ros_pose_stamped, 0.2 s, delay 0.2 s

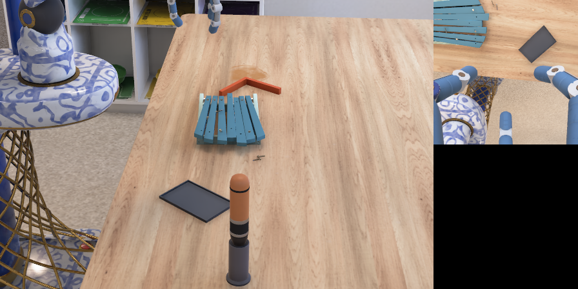R 481 -194 379, 0 0 -100, -40 -92 0, 80, tips 0 -48 146, 41 24 147, -41 24 146. Base. Camera 631 -1707 903, -7 87 -48, 100 8 0
pose: {position: {x: 0.4813, y: -0.1942, z: 0.3791}, orientation: {x: 0.979, y: -0.204, z: -0.002, w: 0.000}}
gripper: {position: 0.0799}
thumb: {thumb_x: 0.0000, thumb_y: -0.0480, thumb_z: 0.1465}
index: {index_x: 0.0414, index_y: 0.0241, index_z: 0.1469}
middle: {middle_x: -0.0415, middle_y: 0.0240, middle_z: 0.1464}
base: {forward: 0.0000, left: 0.0000, turn_left: 0.000}

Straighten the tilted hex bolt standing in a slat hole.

pose: {position: {x: 0.4810, y: -0.1950, z: 0.3792}, orientation: {x: 0.979, y: -0.204, z: -0.002, w: -0.001}}
thumb: {thumb_x: 0.0000, thumb_y: -0.0477, thumb_z: 0.1465}
index: {index_x: 0.0416, index_y: 0.0242, index_z: 0.1469}
middle: {middle_x: -0.0412, middle_y: 0.0240, middle_z: 0.1464}
base: {forward: 0.0148, left: 0.0497, turn_left: 0.000}
